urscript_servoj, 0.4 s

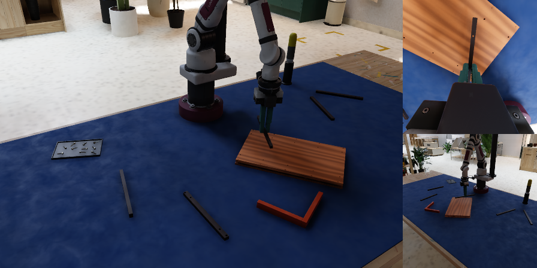R joints -9 26 127 -7 31 27, 309 51 68, 0 1 -100, -45 -89 -1, 7. Camera 1036 -634 653, -72 44 -53, 52 85 1
servoj([-0.1608, 0.4507, 2.2207, -0.1236, 0.5369, 0.4784])
rq_move(233)

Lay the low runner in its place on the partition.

servoj([0.0056, 0.4573, 2.3054, -0.1157, 0.4281, 0.7672])
rq_move(255)
